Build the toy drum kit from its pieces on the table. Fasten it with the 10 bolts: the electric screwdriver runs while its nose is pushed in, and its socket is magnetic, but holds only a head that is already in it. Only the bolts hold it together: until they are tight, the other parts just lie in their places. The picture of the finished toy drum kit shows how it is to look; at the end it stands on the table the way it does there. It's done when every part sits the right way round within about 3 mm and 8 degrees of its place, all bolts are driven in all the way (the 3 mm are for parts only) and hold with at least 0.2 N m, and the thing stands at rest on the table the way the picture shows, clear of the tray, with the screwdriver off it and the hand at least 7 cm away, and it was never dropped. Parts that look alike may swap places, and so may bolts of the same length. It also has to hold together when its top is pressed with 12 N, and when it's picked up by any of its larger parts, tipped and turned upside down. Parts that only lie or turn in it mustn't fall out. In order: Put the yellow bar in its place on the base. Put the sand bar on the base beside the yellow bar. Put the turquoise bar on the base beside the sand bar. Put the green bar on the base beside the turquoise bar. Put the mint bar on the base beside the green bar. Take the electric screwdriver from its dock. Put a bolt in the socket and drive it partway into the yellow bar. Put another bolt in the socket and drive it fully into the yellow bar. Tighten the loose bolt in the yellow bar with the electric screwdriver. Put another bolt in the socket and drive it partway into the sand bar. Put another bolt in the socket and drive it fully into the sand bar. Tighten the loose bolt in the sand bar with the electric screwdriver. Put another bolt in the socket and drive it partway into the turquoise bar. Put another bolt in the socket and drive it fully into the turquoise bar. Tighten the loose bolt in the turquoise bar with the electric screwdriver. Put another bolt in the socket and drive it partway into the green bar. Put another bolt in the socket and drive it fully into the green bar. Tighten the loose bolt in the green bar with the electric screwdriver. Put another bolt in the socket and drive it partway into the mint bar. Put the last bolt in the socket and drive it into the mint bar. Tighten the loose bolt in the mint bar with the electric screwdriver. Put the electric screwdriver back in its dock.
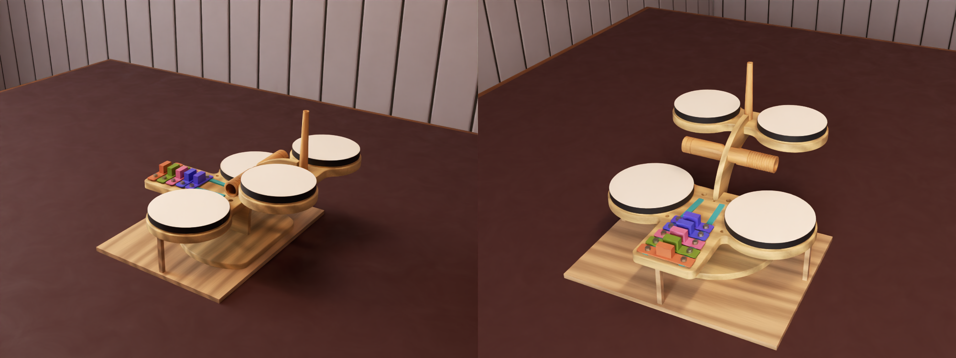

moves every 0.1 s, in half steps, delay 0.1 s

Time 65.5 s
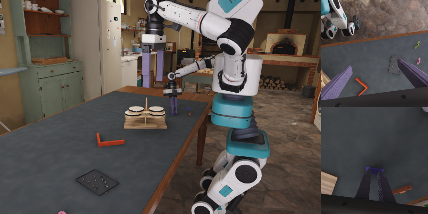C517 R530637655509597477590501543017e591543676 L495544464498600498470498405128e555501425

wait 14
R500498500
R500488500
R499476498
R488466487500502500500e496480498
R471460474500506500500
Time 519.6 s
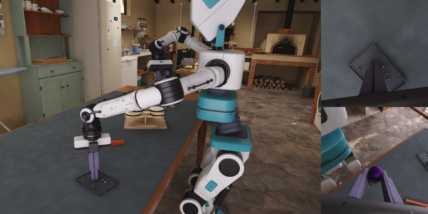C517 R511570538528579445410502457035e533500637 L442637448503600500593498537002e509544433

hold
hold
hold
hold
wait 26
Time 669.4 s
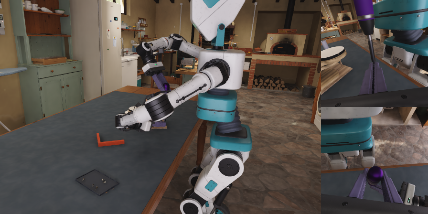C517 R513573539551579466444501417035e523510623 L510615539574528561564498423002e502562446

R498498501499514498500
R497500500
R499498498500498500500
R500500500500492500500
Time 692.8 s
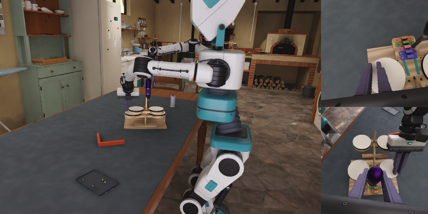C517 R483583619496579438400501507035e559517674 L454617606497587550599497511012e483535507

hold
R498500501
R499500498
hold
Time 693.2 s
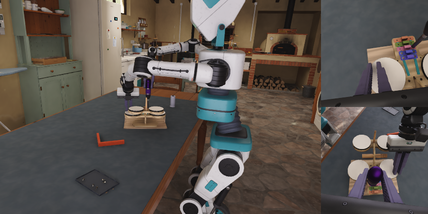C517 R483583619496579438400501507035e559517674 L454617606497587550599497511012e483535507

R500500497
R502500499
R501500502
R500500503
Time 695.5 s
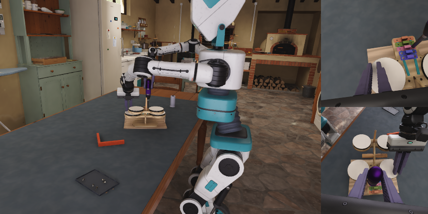C517 R483584618496579439400501507035e559517674 L454617606497587550599497511012e483535507

R500514500
hold
hold
hold
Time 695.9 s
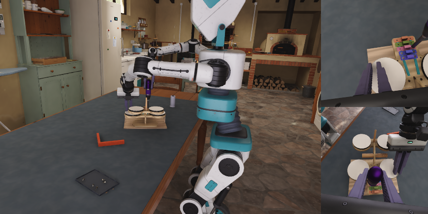C517 R483584619496579439400501507035e559517674 L454617606497587550599497511012e483535507

hold
hold
hold
hold
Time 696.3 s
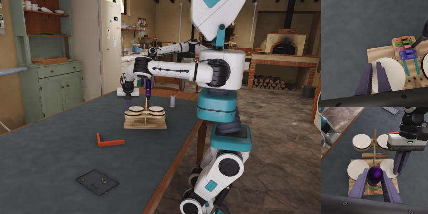C517 R483584619496579439400501507035e559517674 L454617606497587550599497511012e483535507

hold
R500510500
R500506500
R500500500
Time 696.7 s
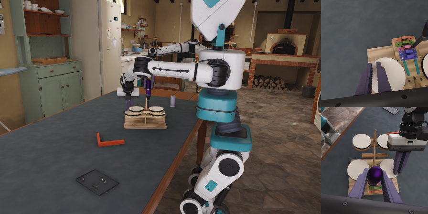C517 R483584619496579439400501507035e559518674 L454617606497587550599497511012e483535507

R500492500
R499486498
R499480498
R499472498
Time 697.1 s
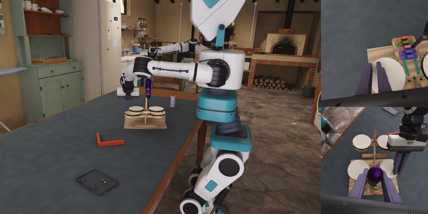C517 R483582618496579438400501507035e559517674 L454617606497587550599497511012e483535507

R498482501
hold
hold
hold
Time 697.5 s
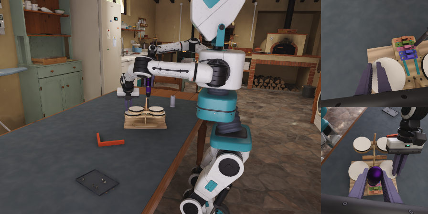C517 R483580618496579438400501507035e559516674 L454617606497587550599497511012e483535507

hold
hold
hold
hold
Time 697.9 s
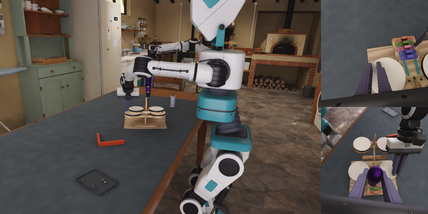C517 R483580618496579438400501507035e559516674 L454617606497587550599497511012e483535507

hold
hold
hold
hold
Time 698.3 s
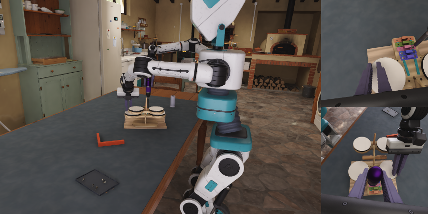C517 R483580618496579438400501507035e559516674 L454617606497587550599497511012e483535507

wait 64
R500490500 L502504499
R500480500 L502492499
R505466484500498500500 L499474486497500500500e500474490
R515454459500492500500 L495458464497502500500
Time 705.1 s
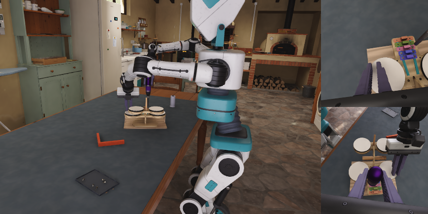C517 R483576617497578438400501507035e560515674 L454615605497587549599497511013e483533506

R524446435500488500500e493466483 L492454439494504499500
R528444420499486498500 L488456417492506499500
R532450412499484498500 L488458407492506499500
R535456407500482500500 L489464401492506499500
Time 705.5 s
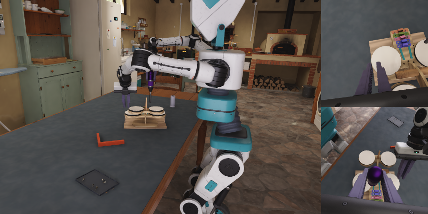C517 R489565601504579438400502496035e557507669 L452605589499590545600497508013e483526493

R536464401500482500500 L487470398490506500500e509474428
R537472398500480500500 L486476396489506498500
R537480398500480500500 L487482395489508498500
R537486398497482500500 L487486395490508497500
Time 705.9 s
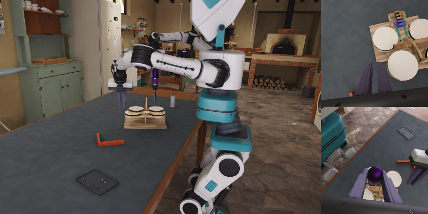C517 R497559579512579440402502482035e551502662 L449600566501592538600498503013e485522477

R537494398497482500500e463478453 L484492395490506500500e518492440
R537502398498480501500 L486496396490506500500
R536510401500480500500 L487500395489508498500
R535522402500482500500 L486504393489508498500e520502453
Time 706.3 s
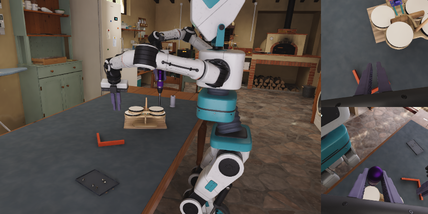C517 R505560556521579442405502467035e542498650 L446598543503595532600497498013e489522463

R529532409498484501500 L482506394490506500500
R527538418497486500500 L483510393490506500500
R519536441499490498500 L484510395488506501500
R509532471500494500500 L486512393488506501500e520502463
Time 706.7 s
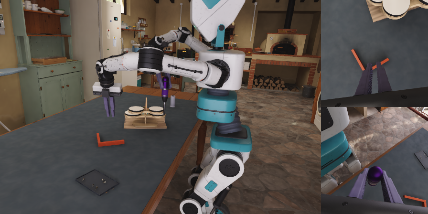C517 R511568539528579445410502457035e533500638 L442600520504597525600497494013e494523453

R502520493 L487514395488506501500
L487518398490506500500
L487522398490506500500
L486522396488506501500
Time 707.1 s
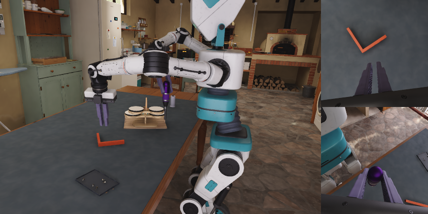C517 R511570538528579445410502456035e532501637 L439603500505598518599497490013e498524447

L487526398488506501500e516508478
L488530400491506502500
L486534401491506502500
L485538402490506503500
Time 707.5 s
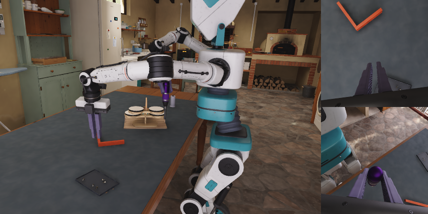C517 R511570538528579445410502457035e532500637 L436609478504599511599497485013e501527442

L483542403490506503500
L484548407491506502500e498516501
L485552409491506502500
L486554411490506503495
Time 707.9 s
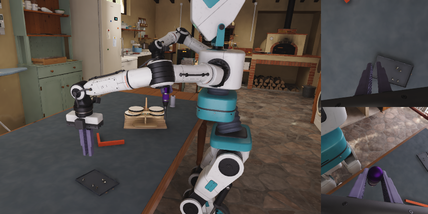C517 R511570538528579445410502456035e532501637 L432621454504600504598497480013e502533440

L491552420492504503500
L490550433492504503500
L492542456
L496534481
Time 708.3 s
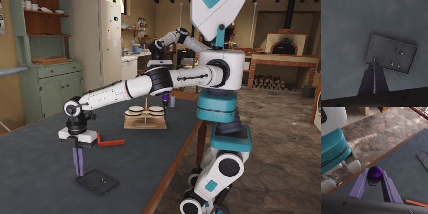C517 R511570538528579445410502457035e532501637 L431631440503600499597497477005e500539442

L499520496
L500508500
hold
hold
